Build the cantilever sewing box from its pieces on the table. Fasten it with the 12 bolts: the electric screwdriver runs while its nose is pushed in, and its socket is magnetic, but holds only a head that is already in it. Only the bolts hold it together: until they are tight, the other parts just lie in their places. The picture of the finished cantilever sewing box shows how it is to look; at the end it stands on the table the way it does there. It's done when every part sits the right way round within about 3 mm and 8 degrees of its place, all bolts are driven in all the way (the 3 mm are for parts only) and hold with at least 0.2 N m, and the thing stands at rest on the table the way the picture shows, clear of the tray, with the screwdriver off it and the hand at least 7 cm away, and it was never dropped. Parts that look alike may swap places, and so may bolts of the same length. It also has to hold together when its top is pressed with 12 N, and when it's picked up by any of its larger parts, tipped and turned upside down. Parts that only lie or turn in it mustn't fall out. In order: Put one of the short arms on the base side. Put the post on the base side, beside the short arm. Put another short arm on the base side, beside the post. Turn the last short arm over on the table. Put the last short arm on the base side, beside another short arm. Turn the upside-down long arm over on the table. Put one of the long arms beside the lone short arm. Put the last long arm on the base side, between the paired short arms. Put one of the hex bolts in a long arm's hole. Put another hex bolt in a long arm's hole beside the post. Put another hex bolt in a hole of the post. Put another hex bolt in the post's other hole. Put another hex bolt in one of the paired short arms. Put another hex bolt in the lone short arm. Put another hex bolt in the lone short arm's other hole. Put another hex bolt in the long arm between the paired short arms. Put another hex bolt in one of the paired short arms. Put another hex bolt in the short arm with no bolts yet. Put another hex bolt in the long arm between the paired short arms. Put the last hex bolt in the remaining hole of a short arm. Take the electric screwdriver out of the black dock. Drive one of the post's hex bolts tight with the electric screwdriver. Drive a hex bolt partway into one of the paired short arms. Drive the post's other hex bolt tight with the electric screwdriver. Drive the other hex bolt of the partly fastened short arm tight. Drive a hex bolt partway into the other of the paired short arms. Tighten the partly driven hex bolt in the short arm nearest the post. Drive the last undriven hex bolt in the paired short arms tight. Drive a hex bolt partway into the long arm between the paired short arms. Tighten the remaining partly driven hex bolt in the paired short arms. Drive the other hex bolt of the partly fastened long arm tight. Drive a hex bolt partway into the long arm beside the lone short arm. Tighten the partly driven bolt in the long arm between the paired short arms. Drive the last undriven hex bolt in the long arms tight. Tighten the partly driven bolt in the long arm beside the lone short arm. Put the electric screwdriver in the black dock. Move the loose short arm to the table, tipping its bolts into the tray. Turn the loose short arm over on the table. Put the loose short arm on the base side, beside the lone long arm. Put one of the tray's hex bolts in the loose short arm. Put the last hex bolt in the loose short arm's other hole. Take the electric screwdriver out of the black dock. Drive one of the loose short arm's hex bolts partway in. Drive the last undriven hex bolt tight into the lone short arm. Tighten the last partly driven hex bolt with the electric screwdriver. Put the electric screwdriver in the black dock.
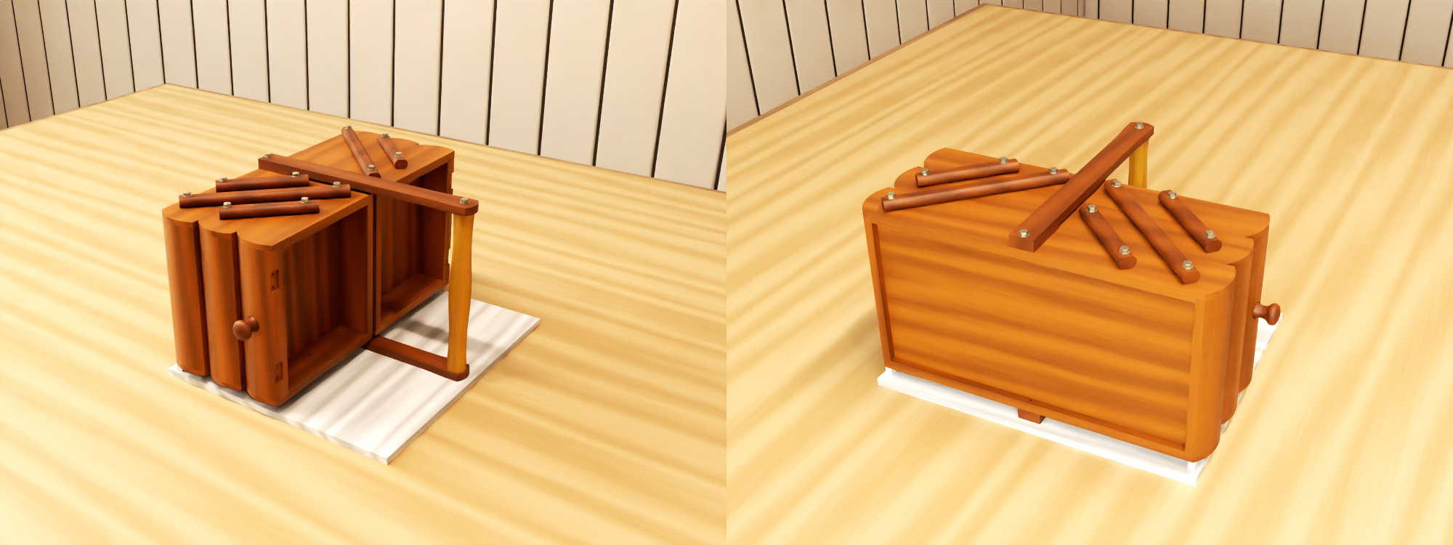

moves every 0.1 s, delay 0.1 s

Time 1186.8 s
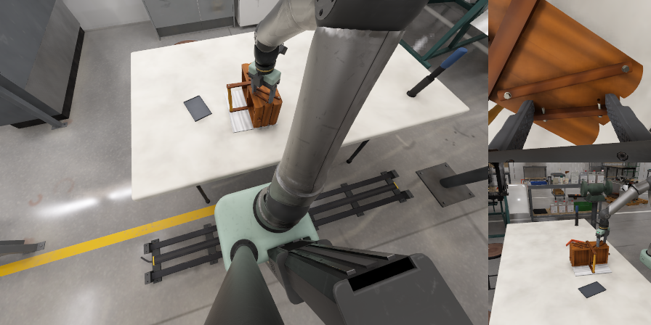C566 R519627384503600504576500435077e532519308

hold
hold
hold
hold
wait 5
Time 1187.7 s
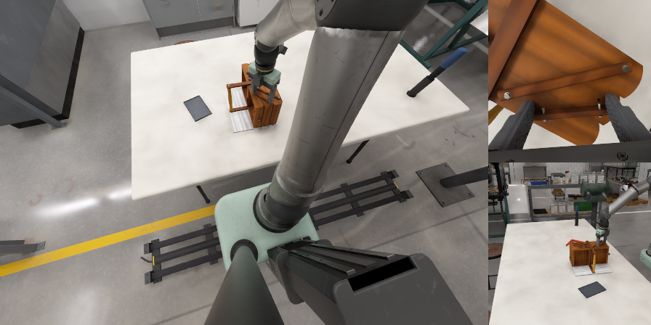C566 R519627384503600504576500435077e532519308

hold
hold
hold
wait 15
R500499500499500501500
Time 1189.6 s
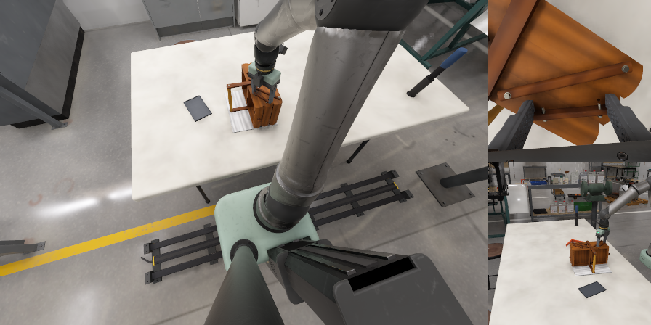C566 R519627384503600504576500435077e532519308

R500498500497500503500
R500499500495500505500
R500499499493500506500
R499498499491500508500
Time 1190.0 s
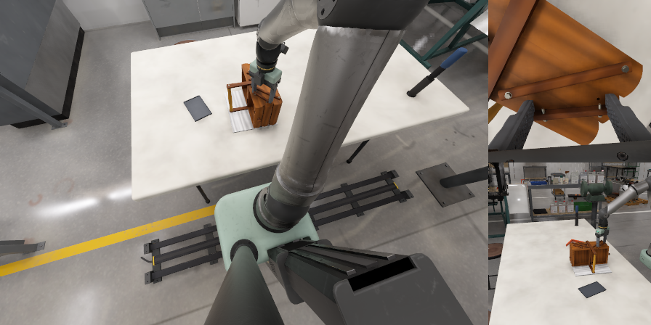C566 R519626384498600498576500435077e534520310

R499497499488500510500
R499496500488500511500
R500494500488500510500
R500493499489500509500
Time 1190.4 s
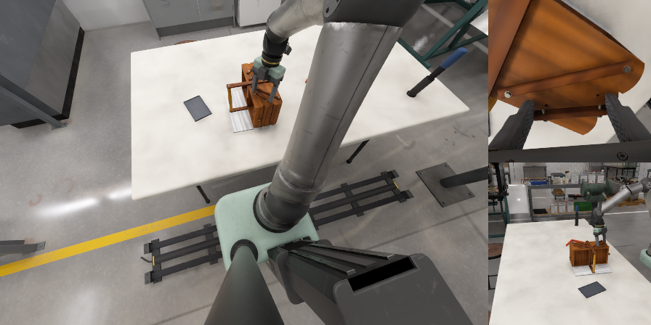C566 R519624384484597481576500435077e539524318

R500493499490500509500
R500493499491500507500
R500494500493500506500
R500495500495500505500
